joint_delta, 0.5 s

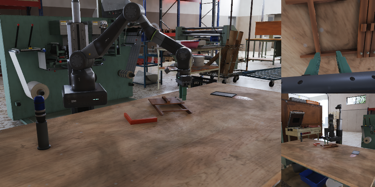R joints -55 58 61 0 60 -26, 475 480 81, 0 -1 -100, -99 14 0, 36. Torso joints 439. Base. Camera 1700 -132 420, -93 29 -23, 30 95 -1

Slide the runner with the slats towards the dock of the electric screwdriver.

R499500500499500501500 B524443500
